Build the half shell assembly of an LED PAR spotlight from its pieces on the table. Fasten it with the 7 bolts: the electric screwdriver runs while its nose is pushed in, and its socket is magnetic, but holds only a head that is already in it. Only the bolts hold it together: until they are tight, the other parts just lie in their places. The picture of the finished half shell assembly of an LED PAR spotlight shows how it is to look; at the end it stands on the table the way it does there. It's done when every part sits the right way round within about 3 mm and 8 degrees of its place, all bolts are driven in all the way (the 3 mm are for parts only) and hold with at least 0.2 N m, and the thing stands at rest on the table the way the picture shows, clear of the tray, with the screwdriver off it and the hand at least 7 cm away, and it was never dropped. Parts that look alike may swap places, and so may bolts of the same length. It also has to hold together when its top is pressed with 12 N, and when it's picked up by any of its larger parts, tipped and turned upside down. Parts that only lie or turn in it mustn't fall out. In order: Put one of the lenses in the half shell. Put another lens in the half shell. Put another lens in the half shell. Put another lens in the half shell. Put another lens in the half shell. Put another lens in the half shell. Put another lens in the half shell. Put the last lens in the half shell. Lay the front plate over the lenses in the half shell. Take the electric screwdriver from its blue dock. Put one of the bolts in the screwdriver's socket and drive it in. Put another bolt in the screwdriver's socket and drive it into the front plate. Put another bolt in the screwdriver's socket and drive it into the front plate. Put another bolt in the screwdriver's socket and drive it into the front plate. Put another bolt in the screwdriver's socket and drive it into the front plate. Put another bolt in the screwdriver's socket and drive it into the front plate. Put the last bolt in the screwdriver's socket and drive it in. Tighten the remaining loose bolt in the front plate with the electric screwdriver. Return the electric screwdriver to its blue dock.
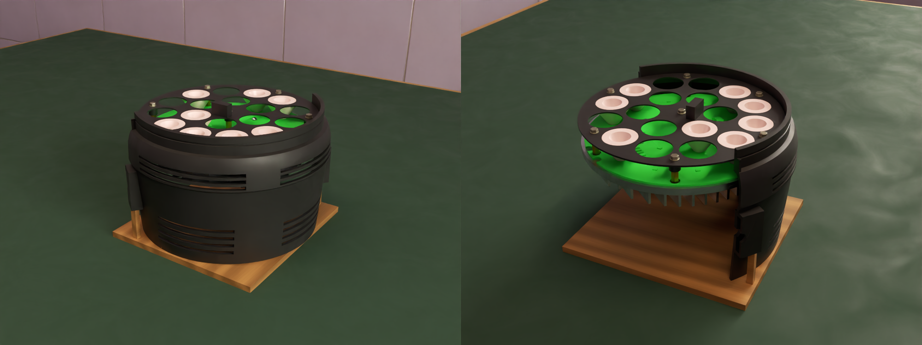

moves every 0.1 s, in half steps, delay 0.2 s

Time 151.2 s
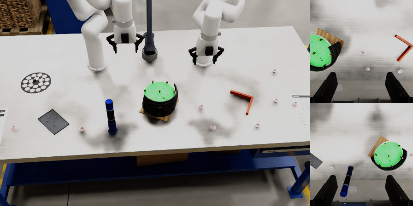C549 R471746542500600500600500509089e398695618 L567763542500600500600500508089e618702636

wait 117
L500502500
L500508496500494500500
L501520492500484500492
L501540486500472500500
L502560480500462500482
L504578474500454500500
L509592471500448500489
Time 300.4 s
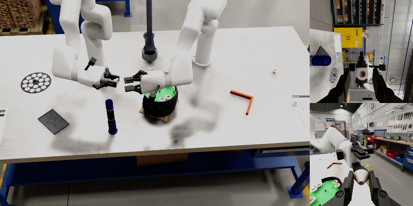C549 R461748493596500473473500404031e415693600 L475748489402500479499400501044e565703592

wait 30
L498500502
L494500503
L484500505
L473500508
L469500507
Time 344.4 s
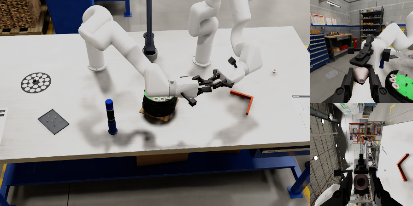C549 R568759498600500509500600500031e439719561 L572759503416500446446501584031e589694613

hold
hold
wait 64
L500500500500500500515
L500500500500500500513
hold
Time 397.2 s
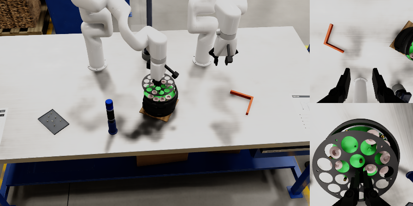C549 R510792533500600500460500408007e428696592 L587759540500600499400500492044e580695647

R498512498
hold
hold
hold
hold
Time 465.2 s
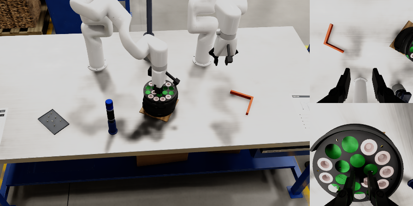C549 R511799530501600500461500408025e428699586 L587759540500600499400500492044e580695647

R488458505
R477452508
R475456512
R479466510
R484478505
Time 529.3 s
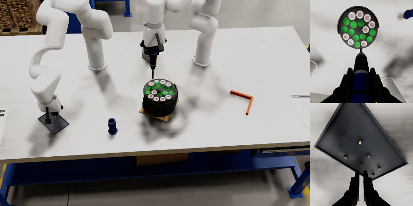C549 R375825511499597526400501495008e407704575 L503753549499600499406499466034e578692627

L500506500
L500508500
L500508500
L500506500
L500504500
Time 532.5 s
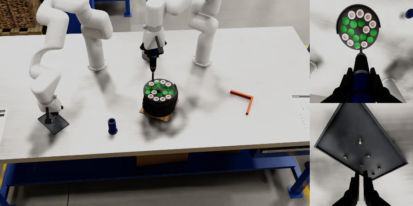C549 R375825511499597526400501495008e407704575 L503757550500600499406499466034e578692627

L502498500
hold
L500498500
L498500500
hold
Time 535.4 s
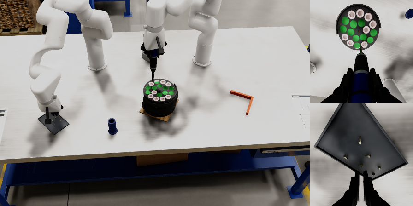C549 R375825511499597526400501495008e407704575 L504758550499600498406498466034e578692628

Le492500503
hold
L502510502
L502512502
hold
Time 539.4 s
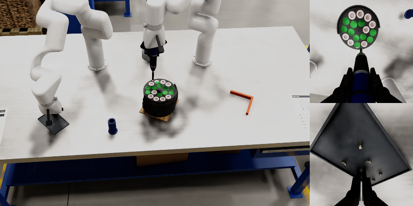C549 R375829510499597525400500493003e406705574 L503755550499600499406499466034e577692628

hold
hold
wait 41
R500500500
R500496500 L500492500
R500490500 L498486502
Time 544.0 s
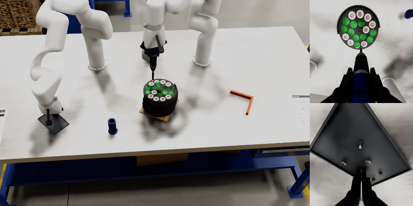C549 R374829511499597525400500493002e406705574 L503755550499600499406499466034e577692628

R502476500500498498500 L488478499
R506464501500496496500 L472472498
R518456504501490490500 L452470496
R531458511501482484500 L432470492
R547462516500470474500 L412474491
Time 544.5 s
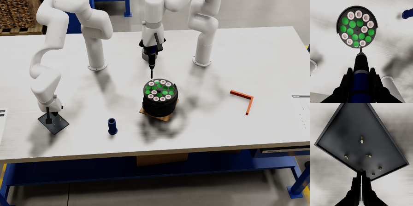C549 R375823511500597525400502491002e407702578 L500751549500600499406499466034e575692624

R562470523499460464500 L399478489
R576476528498454458500 L396486493502502500500
R584480531494452453500 L402488492
R587478533490450451500 L419494489500500500500
R585476535488450451500 L436498493
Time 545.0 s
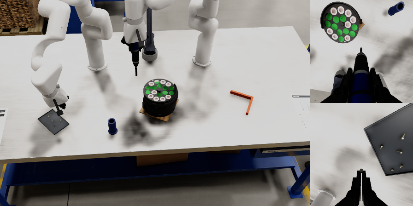C549 R390815517518595527413528460002e408698586 L476746547500600500406500467034e561699605

R587474535484450450500 L458502494
R587476533482452450500 L480504496
R586478531478454450500 L494500498
R584478531476456450500
R585478535472458449500
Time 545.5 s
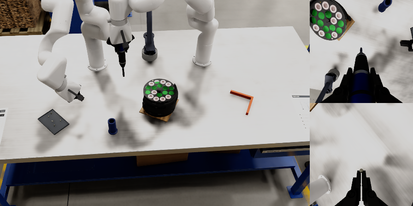C549 R413809525545585529457548424002e410696593 L464747545500600499406500467034e553704599

R586476533470460449500 L500498500
R584476533466462451500
R583478535466462451500
R583478535464466451500
R582478531468472455500
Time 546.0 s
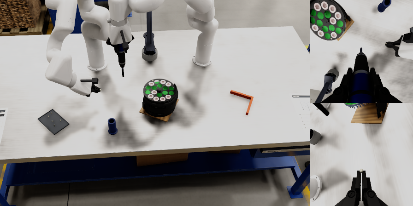C549 R434803534567568529508532406002e413694597 L464747545500600499406500467034e553704599

R578482531471480463500
R568486528478486474500
R556492523485492485500
R545498516495496492500
R531500511
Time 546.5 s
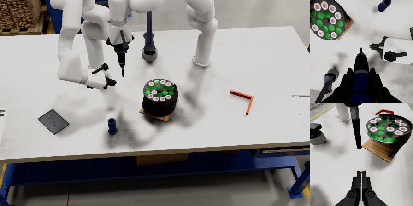C549 R454798542580552529533502406002e416693601 L464747545500600499406500467034e553704599

R523502508
R512500503
hold
hold
hold
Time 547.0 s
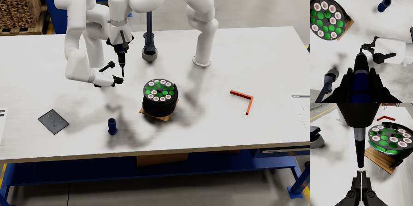C549 R460798544581550529534500406002e417693602 L464747545500600499406500467034e553704599

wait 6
R500500500498500500500
L500500500
L500504500
L500506500
R500498500 L498506498
L498506500
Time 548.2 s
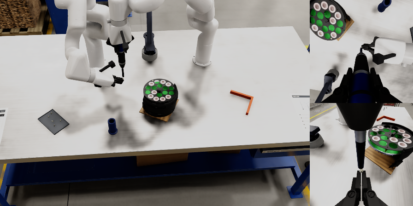C549 R460798544581551529534499406002e417693603 L464748545500600500406500467034e554704599

L500508500
L500506500
L500502498
L500504500
R500498500 L500498500
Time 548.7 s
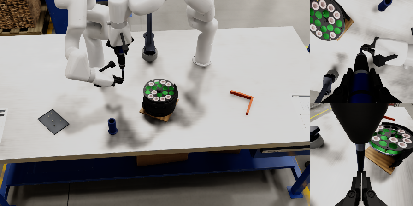C549 R460798544581551529534499406002e417693603 L464750545500600499406500467034e554704599

L500496500
hold
hold
hold
hold
hold
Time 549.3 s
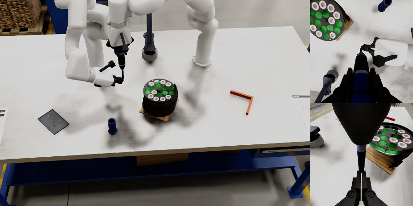C549 R460798544581551529534499406002e417693603 L464750545500600499406500467034e554704599

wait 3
L500498500500498500500
L502498500500490500500
L502500500502480500500
L502500500502470500500
L500500502500462500500
L500498502500460500500
L500498500500460500500
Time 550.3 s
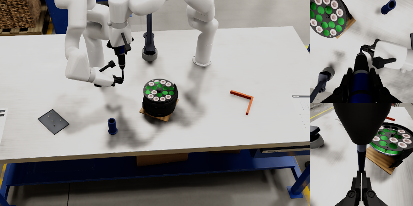C549 R460798544581551529534499406002e417693603 L464750545500600500413500451034e554703600

L500498498502460500500
L500498502502460500500
L500498502500460500500
L500498502500460500500
L500500502502458500500
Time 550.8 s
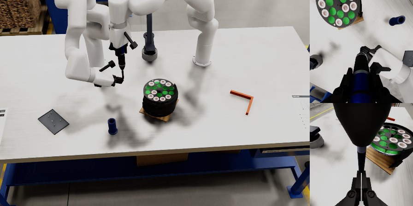C549 R460798544581551529534499406002e417693603 L464750545500600500436500423034e554703600

L502500500502460500500
L500500500502460500500
L500500502500460500500
L500500500502460500500
L500500500502462500500
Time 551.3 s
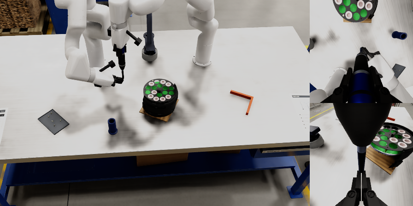C549 R460798544581551529534499406002e417693603 L464750545500600500468500405034e553703601

L500500502502472500500
L500500502500482500500
L500498500502494500500
L500500500502504500500
hold
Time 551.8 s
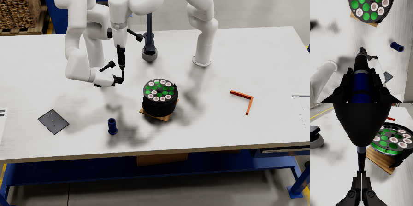C549 R460798544581551529534499406002e417693603 L464750545500600500493500400034e553703601

hold
hold
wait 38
R500500500500500500514
R500500500500500500503
R496500498 L500498500
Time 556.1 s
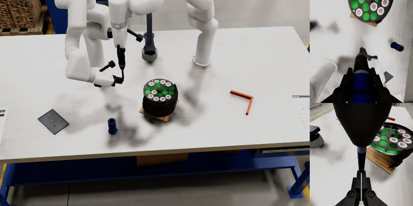C549 R460798544581551529534499406003e417693603 L464750545500600500491500400034e553703602

R490500497
R479502492502502500500
R465502487508506505500
R453504482515510509500
R444508475525518516500 L500494500500502500500
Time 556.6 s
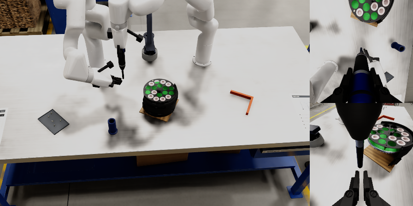C549 R456798542581551528532501405008e416693601 L464750545500600501491501400034e553703601

R438514473534526525500 L506494497500506500500
R438514471542532530500 L519494492500510502500
R440514471545538534500 L536494481500518502500
R442516471547542534500 L553494470500528500500
R442514471545546536500 L567496464500538500500
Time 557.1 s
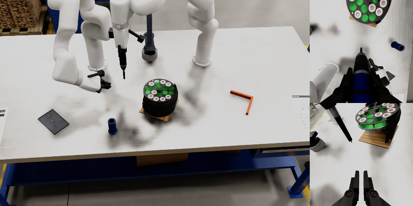C549 R441801535576560526505535407008e413694597 L468750543499600500483500401034e555702602

R442514473543546534500 L578498458500544500500
R442514469543548534500 L584496455498548500500
R442518471541550532500 L586498457500548500500
R444516471539552531500 L584500459500548500500
R442514471539554531500 L586500455500548500500
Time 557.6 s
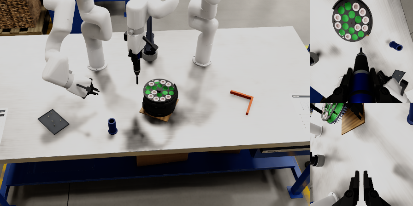C549 R426805528566571522455562436008e410695594 L488750533500600500446500416034e565697606

R442514469538554531500 L586500455500548500500
R440514469536556531500 L588500451498548500500
R442514471534556529500 L584498453498546500500
R442514471534558529500 L578502460500544498500
R444516469532560529500 L569504464500538500500
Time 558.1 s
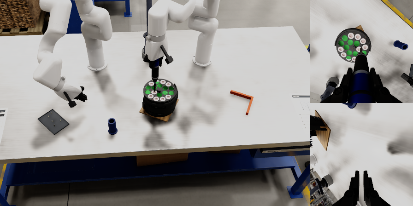C549 R411809520556581518419558489008e408697590 L510750521500600499416499446034e571695609

R446518471528560528500 L548508474500528500500
R444516469526562528500 L530508482500518500500
R438516471526564526500 L515504491500510500500
R440514471524564524500 L506502497
R440516471522564524500
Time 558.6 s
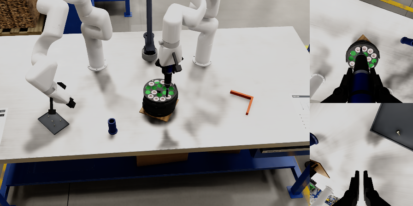C549 R396813512543589513419532549008e407699585 L522752515499600500406499466034e573695608

R440516469518564524500
R440516473518564524500
R444518473514560521500
R456524474511552517500
R465532483509540513500
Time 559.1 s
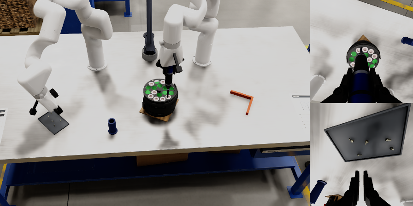C549 R380817504530595508456507590008e405702579 L522753515500600500406499467034e573695608

R481532488505524508500
R491528493501512506500 L500498500
R496522500500506502500
R500514500
hold
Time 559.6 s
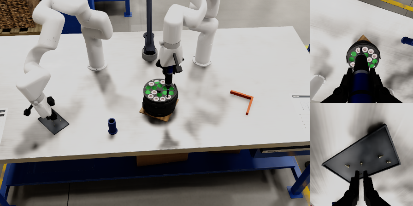C549 R375825502525597506476500597008e405705574 L522753515500600500406499467034e573695608

hold
hold
R500500500
hold
hold
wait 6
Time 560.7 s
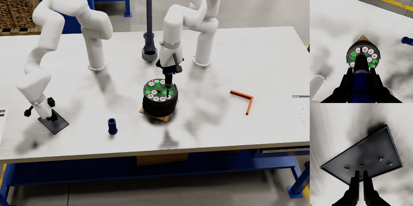C549 R375826502525597506476500597008e404706573 L522753515500600500406499467034e573695608

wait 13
L500500500
L500502500
L500504502
L500506502
L500508502
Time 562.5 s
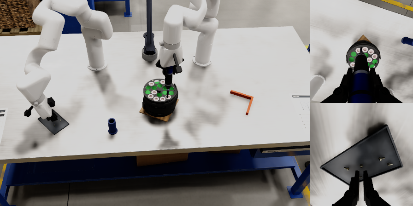C549 R375826502525597506476500597008e404706573 L522754515500600500406500467034e573695608

L500508500
L500506500
L500504500
L500504502
L500498500
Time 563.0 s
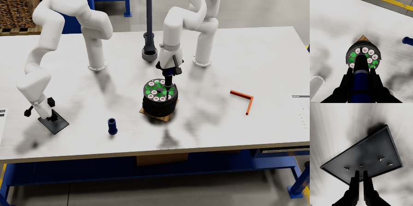C549 R375826502525597506476500597008e404706573 L522756515500600500406500467034e573695609

hold
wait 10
L498498498
hold
L500500498
hold
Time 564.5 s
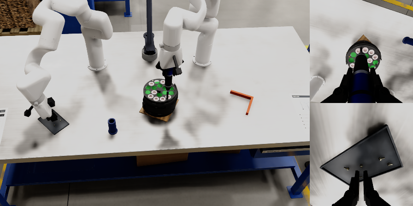C549 R375826502525597506476500597008e404706573 L522756515500600500406500467034e573695608

L502498502
L500498504
hold
L498500502
L496500500
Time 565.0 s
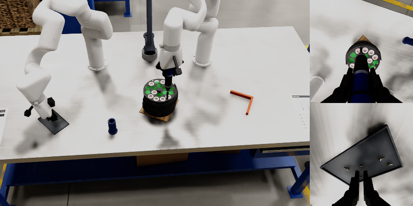C549 R375826502525597506476500597008e404706573 L522756515499600499406499466034e573695609

L498502498
L498502498
L500500498
L502500498
hold
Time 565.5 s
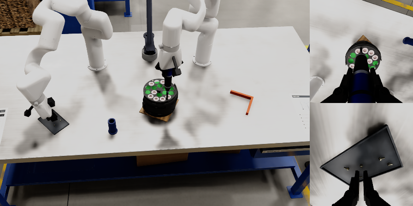C549 R375826502525597506476500597008e404706573 L521757515500600500406500467034e573695608

L502502500
L500500502
hold
hold
hold
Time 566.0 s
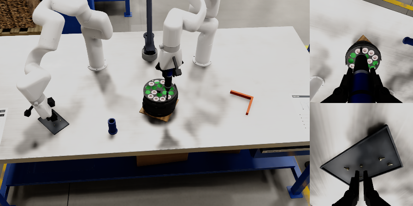C549 R375825502525597506476500597008e404706573 L522757515499600500406499467034e573695609

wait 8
L502500498
L502498500
L504498500
hold
hold
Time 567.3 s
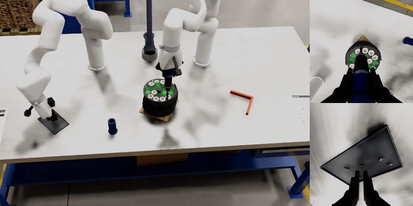C549 R375825502525597506476500597008e404706573 L522757515499600499406499467034e573695609

hold
L500500500
L498500500
L498500498
L496500498
hold
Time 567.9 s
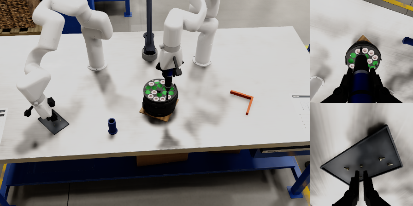C549 R375825502525597506476500597008e404706573 L522757515499600500406499467034e573695609

L498498500
hold
hold
L500498500
L502498500
hold
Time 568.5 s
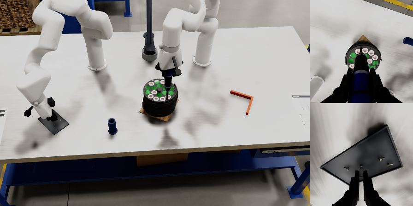C549 R375826502525597506476500597008e404706573 L521757515500600500406500467034e573695608

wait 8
L500502500
L500506502
L500510502
L502512504
hold
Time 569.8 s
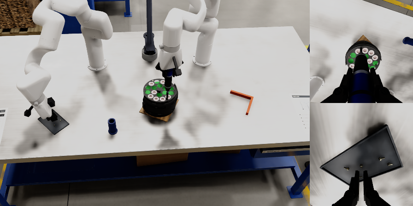C549 R375825502525597506476500597008e404706573 L522757515499600500406499467034e573695609

L502512504
hold
L502512502
L502512502
hold
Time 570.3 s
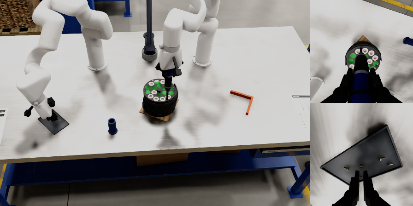C549 R375825502525597506476500597008e404706573 L522758515499600499406499467034e573695609

hold
hold
hold
hold
hold
